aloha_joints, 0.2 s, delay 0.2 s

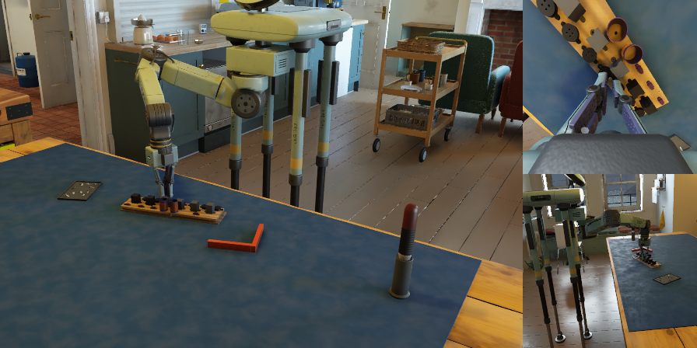R joints 67 109 -97 122 -75 73 163, 633 -41 54, 0 3 -100, 93 -37 -1, 9. Torso joints 614. Base. Camera 1723 986 707, -79 -49 -37, -53 85 2
[1.178, 1.907, -1.685, 2.128, -1.312, 1.276, 2.840, 0.07, 0.614, 0.000, 0.000, 0.000]

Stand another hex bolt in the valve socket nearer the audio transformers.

[1.179, 1.910, -1.680, 2.127, -1.306, 1.279, 2.837, 0.08, 0.614, 0.000, 0.000, 0.000]
